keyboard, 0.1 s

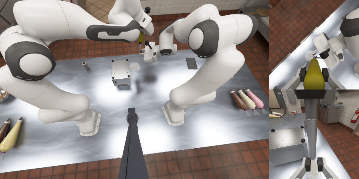R 56 679 638, -95 27 14, 14 -1 99, 14. L 45 472 638, 29 89 36, 78 0 -63, 32. Camera 889, 0 92 39, 100 0 0

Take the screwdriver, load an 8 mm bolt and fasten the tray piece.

R> d2 s1 x2 L> x32
